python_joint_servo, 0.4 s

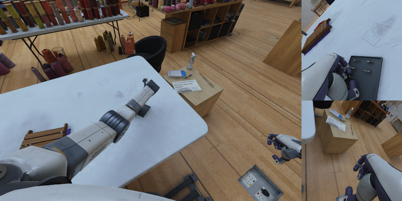R joints -26 53 23 118 50 -62 11, 419 -448 129, 0 0 -100, 100 0 0, 26, tips 16 18 107, 16 76 107, 6 44 75, -10 40 66, -21 39 59. L joints 47 -2 -24 37 -14 -107 129, 599 226 -2, -1 3 -100, 43 -90 -3, 7, tips 18 -32 106, 18 -63 107, 7 -44 74, -10 -40 66, -21 -39 59. Torso joints 735. Base. Head 12 49. Camera 125 16 683, 64 14 -76, 21 -98 0
right.servo_j([-0.455, 0.921, 0.398, 2.062, 0.876, -1.081, 0.197])
right.gripper.move(0.026)
right.move_thumb(0.016, 0.018, 0.107)
right.move_index(0.016, 0.076, 0.107)
right.move_middle(0.006, 0.044, 0.075)
right.move_ring(-0.010, 0.040, 0.066)
right.move_little(-0.021, 0.039, 0.059)
left.servo_j([0.812, -0.041, -0.423, 0.642, -0.239, -1.867, 2.257])
left.gripper.move(0.007)
left.move_thumb(0.018, -0.032, 0.106)
left.move_index(0.018, -0.063, 0.107)
left.move_middle(0.007, -0.044, 0.074)
left.move_ring(-0.010, -0.040, 0.066)
left.move_little(-0.021, -0.039, 0.059)
torso.move(0.735)
base.move(0.000, 0.000, 0.000)
head.move(0.211, 0.862)

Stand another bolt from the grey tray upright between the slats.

right.servo_j([-0.453, 0.923, 0.397, 2.062, 0.876, -1.082, 0.198])
right.move_thumb(0.017, 0.018, 0.107)
right.move_middle(0.006, 0.044, 0.074)
right.move_ring(-0.010, 0.041, 0.066)
right.move_little(-0.021, 0.040, 0.060)
left.servo_j([0.825, -0.030, -0.476, 0.619, -0.179, -1.857, 2.279])
left.gripper.move(0.000)
left.move_thumb(0.018, -0.038, 0.104)
left.move_index(0.019, -0.058, 0.105)
left.move_middle(0.007, -0.044, 0.071)
left.move_ring(-0.010, -0.040, 0.063)
left.move_little(-0.021, -0.039, 0.056)
head.move(0.209, 0.862)
